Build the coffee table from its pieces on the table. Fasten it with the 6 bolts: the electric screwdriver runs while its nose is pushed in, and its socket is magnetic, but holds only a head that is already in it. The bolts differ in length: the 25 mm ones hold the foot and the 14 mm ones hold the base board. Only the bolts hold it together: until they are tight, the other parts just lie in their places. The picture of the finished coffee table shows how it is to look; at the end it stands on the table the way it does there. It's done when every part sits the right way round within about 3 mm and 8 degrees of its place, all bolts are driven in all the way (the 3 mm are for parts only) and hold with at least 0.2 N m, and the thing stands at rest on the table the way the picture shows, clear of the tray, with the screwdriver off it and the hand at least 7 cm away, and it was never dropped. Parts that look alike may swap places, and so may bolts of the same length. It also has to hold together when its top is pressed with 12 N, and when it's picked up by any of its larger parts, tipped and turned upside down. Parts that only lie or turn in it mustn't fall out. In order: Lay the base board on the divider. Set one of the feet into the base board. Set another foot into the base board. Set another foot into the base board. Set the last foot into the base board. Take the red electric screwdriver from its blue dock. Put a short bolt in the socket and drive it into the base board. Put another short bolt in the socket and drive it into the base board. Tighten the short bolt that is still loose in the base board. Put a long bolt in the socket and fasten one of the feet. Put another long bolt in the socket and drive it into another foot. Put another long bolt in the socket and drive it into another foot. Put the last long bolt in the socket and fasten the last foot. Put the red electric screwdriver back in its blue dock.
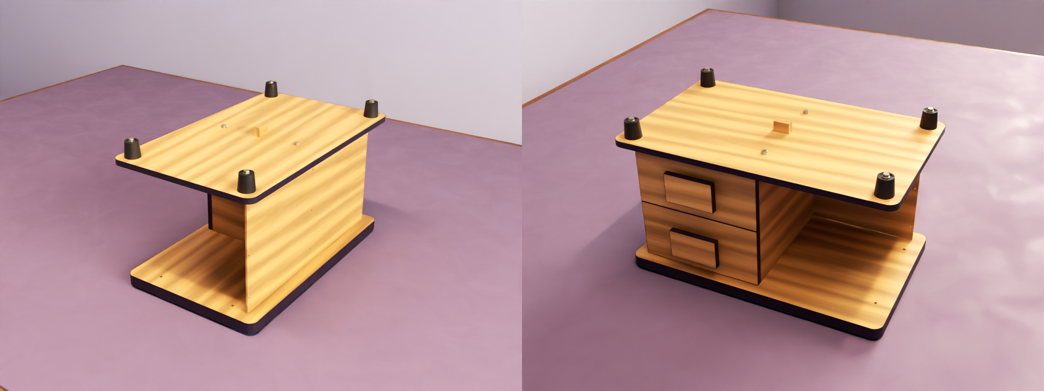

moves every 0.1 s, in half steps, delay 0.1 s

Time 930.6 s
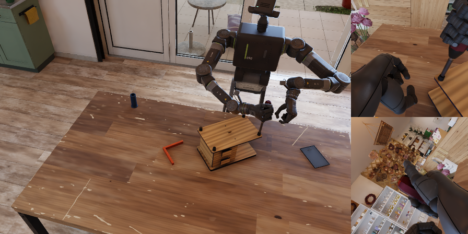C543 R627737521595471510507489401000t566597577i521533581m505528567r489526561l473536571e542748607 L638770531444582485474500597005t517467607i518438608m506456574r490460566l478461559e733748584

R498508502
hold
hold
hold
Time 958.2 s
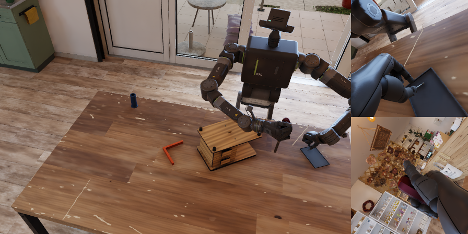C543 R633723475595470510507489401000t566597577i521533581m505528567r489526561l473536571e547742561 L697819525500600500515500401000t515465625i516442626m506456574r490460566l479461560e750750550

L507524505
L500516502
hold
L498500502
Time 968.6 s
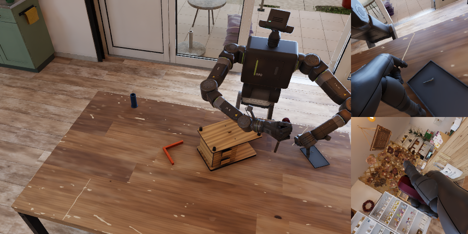C543 R633723475595470510507489401000t566597577i521533581m505528567r489526561l473536571e546742561 L689819522528596498492500400071t515512623i515394624m506457574r490460566l479461560e732752536

L507500503t500485501i500511502e500492498
L511502502t500487499i500512501
L513502502t500491494i500511497e504486497
L513506504t500491488i500510491
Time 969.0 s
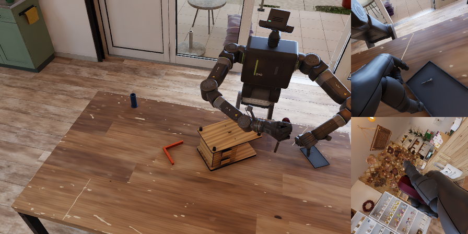C543 R633722475595470510507489401000t566597577i521533581m505528567r489526561l473536571e546742561 L690820522528596498492500400049t515496624i515407626m506457574r490460566l479461560e733750536

L513504502t500489484i500512484
L513504502t501490487i501511485
L515504501500502500500t501488493i501510491
L515506503t501490497i502510497
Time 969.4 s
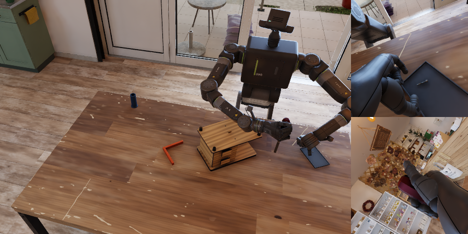C543 R633723475595470510507489401000t566597577i521533581m505528567r489526561l473536571e546742561 L693822522528596498492500400028t516483608i516423609m506457574r490460566l479461560e735750536

L513504502t501489500i501511500
L513504502i501511500
L514504499i500505500
L515506501t500497500i500504500
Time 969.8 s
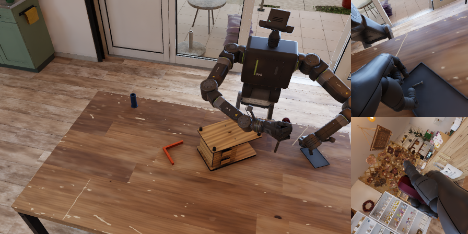C543 R633723475595470510507489401000t566597577i521533581m505528567r489526561l473536571e546742561 L696823522528596498491500400010t517471607i518436608m506457574r490460566l479461560e736750537

L513506502t499503499i500502499
L511508502t500499498i502508497m500500498r500500498l500500498
L509510502t501492495i502513494m500500497r500500497l501500497
L505514503t502487494i503514493m500500497r500500497
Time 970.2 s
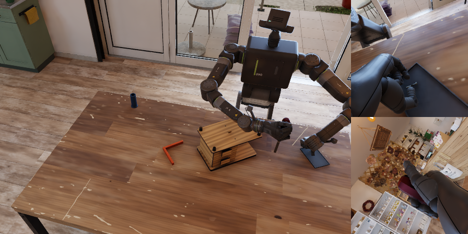C543 R633723475595470510507489401000t566597577i521533581m505528567r489526561l473536571e546742561 L699825522528596498491500400006t517470606i519441606m506457573r490460565l479461559e737751538

L500514502t501488495i501508496m500500497r500500497l501499497
L498510500t500504503i498489505m500500502r500500502l500500502
Lt499506504m500500504r500500502
Lm500500502l500500503
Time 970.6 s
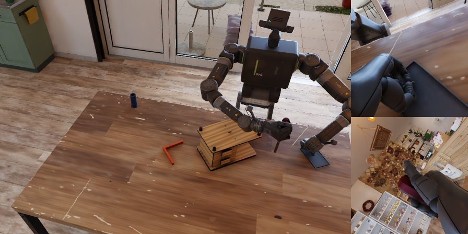C543 R633723475595470510507489401000t566597577i521533581m505528567r489526561l473536571e546742561 L699828522528596498491500400001t518465605i519441606m506457573r490460564l479461558e737752538

Lm500500501r500500502
Lt500501501l500500501
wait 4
L498500502
L498502502
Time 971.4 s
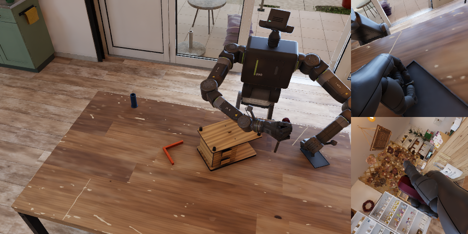C543 R633723475595470510507489401000t566597577i521533581m505528567r489526561l473536571e546742561 L699828522528596498491500400005t517468606i518438607m506457574r490460566l479461560e737752538

L498504502
L498504502
L499504504
hold
L501504504t499501501i499500501
Lt499499501i499502501
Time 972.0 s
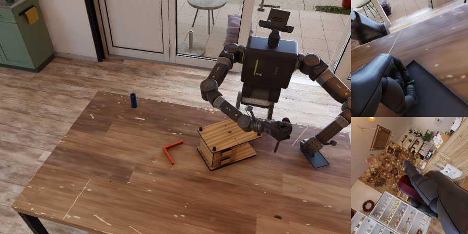C543 R633723475595470510507489401000t566597577i521533581m505528567r489526561l473536571e547742561 L699829522528596498491500400005t518468606i518438607m506457574r490460566l479461560e736752538

Lt500497499i500502499
Lt501491496i502508496m500500498r500499498l500500498
Lt501486493i502512493m500500497r500500497
Lt501487494i502511494m500500497r500500497l501500497
Li502508497m500500497r500500497l501499497
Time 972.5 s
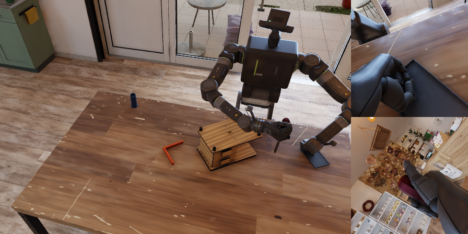C543 R633723475595470510507489401000t566597577i521533581m505528567r489526561l473536571e547742561 L699829522528596498491500400000t519459602i519445604m506457571r490460563l479461558e736752538

L498500502m500500497r500500497
L498502502t501492497i501508497m500500497r500500497l500500498
Lt500495498i497506497m500500497r500500497l500500498
Lt500498500i497503499m500500497l500500498
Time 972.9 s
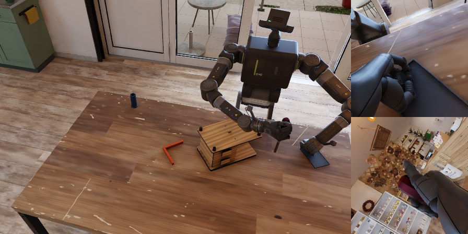C543 R633722475595470510507489401000t566597577i521533581m505528567r489526561l473536571e546742561 L699829522528596498491500400000t518459603i520445605m506457567r490460559l479460554e736752538

L498504502t500499500i498502500m500500497r500499497l500499498
Li500501500m500500497l500499498
Lt500498499i500503499m500499498
Lt501493497i501507497r499498499l500499499
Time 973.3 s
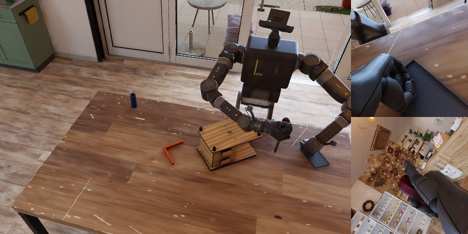C543 R633723475595470510507489401000t566597577i521533581m505528567r489526561l473536571e547742561 L699829522528596498491500400000t518459603i519446605m507456563r490459557l479459552e736752538

L498502502t502491495i502509495m500499500
Lt502489495i502510495m500499500
Lr500499499
Li502511495m500499499
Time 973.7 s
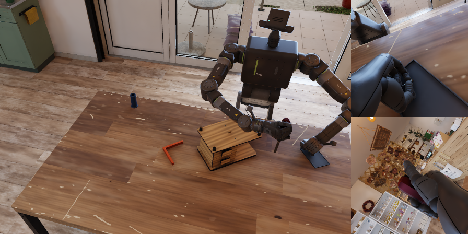C543 R633723475595470510507489401000t566597577i521533581m505528567r489526561l473536571e547742561 L699829522528596498491500400000t518459604i519446605m507455563r490457556l478458551e736752538

L500504502l500500499
Lt501489494
L500504502
hold
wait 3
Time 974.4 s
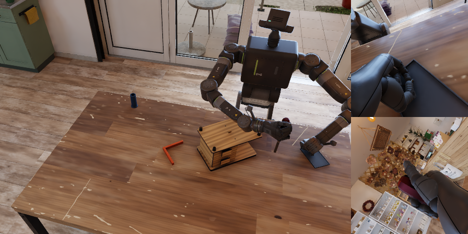C543 R633723475595470510507489401000t566597577i521533581m505528567r489526561l473536571e547742561 L699829522528596498491500400000t519459604i520446606m506455563r490457556l478458551e736752538

Le500584543
hold
Li502511493
hold
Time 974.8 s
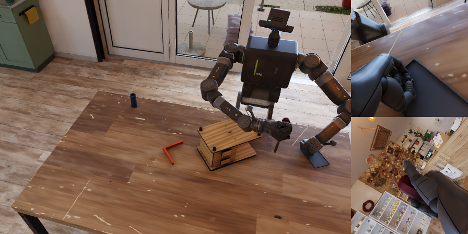C543 R633723475595470510507489401000t566597577i521533581m505528567r489526561l473536571e547742561 L699829522527596498491501400000t518459604i519446606m506455563r490457556l478458551e737763544

L502502502t502490494i502509494
L500496502t502491495i502508495
L501488504t501492496i501507496e503488493
L501480504t501493496
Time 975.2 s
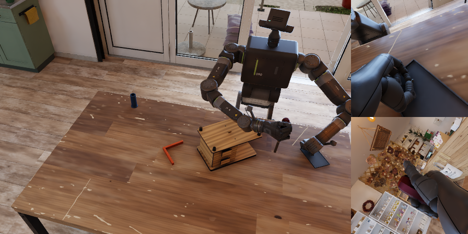C543 R633723475595470510507489401000t566597577i521533581m505528567r489526561l473536571e547742561 L699828522528596498491501400000t519459605i521446606m507455562r490457556l478458551e737762543

L500476502i500506496e504480491
L498476502t501494497i501506497
L498480502e501482494
L500486502i501505497
